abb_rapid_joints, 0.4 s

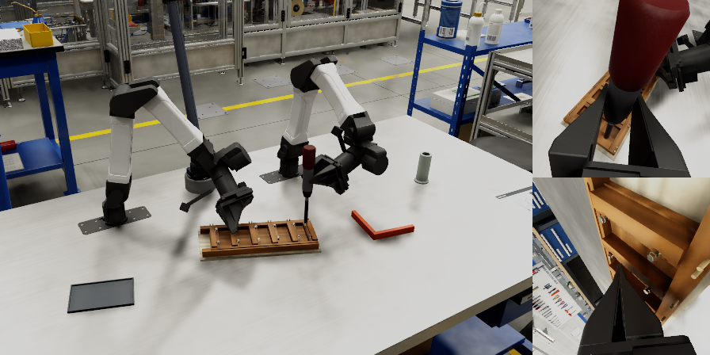R joints 65 9 133 3 135 -35, 326 -61 44, 81 6 -58, -58 12 -80, 0. L joints -3 11 112 54 22 92, 382 141 180, 6 -92 -38, -100 -6 -1, 29. Camera 1417 -640 873, -75 47 -48, 52 85 2
T_ROB_R: MoveAbsJ [64.6,8.8,133.1,3.3,134.9,-35.3], vmax, fine, tool0;
T_ROB_R: g_MoveTo 0.0;
T_ROB_L: MoveAbsJ [-2.8,11.5,112.3,54.2,22.3,91.7], vmax, fine, tool0;
T_ROB_L: g_MoveTo 29.2;

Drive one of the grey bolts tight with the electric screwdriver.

T_ROB_L: MoveAbsJ [-3.8,12.4,111.5,56.3,21.9,89.2], vmax, fine, tool0;
T_ROB_L: g_MoveTo 19.2;
